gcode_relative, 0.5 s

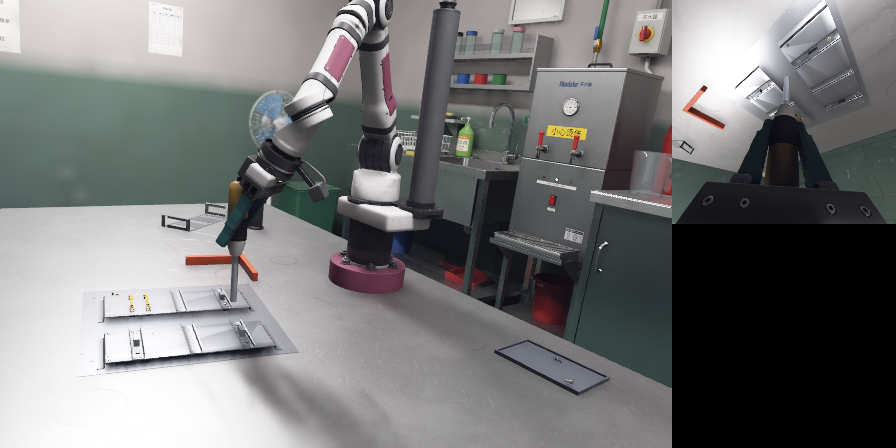R 375 97 153, 29 -39 -87, 81 59 0, 33. Camera 711 862 376, -57 -79 -22, -82 56 10

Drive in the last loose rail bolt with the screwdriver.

G91 G1 X-10.3 Y-52.3 Z-8.6 A-0.2 B-0.3 C0.2 S0.6
